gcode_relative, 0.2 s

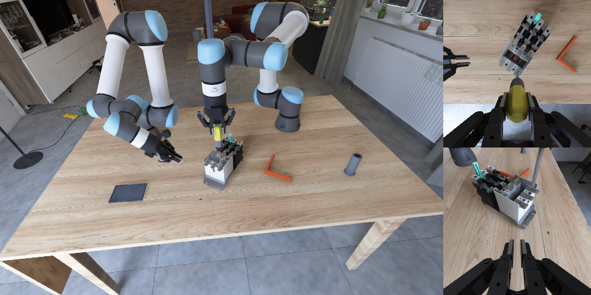R 420 -199 151, 1 71 -70, 100 0 1, 11. L 467 -13 310, -1 0 -100, 0 100 0, 30. Camera 1102 -23 760, -76 2 -65, 8 100 -6

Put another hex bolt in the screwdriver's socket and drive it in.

T2 G91 G1 X0.5 Y0.0 Z-0.7 A0.0 B0.0 C0.0 S0.0
